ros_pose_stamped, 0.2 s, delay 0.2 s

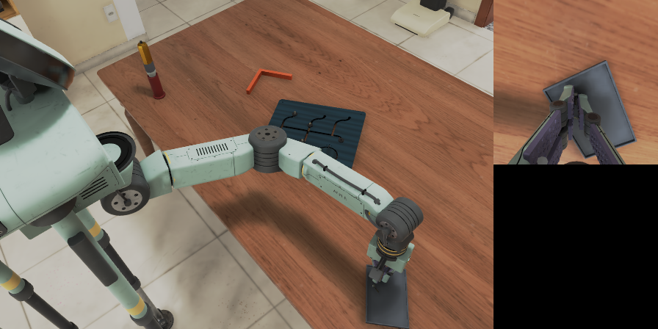R 630 -460 26, 0 0 -100, 30 -95 0, 4. Base. Camera 178 -699 1014, 31 57 -76, 80 -58 -11
pose: {position: {x: 0.6301, y: -0.4598, z: 0.0261}, orientation: {x: 0.988, y: 0.153, z: -0.001, w: 0.001}}
gripper: {position: 0.0043}
base: {forward: 0.0000, left: 0.0000, turn_left: 0.000}

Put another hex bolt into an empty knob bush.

pose: {position: {x: 0.6311, y: -0.4650, z: 0.0242}, orientation: {x: 0.988, y: 0.153, z: -0.001, w: 0.001}}
gripper: {position: 0.0071}
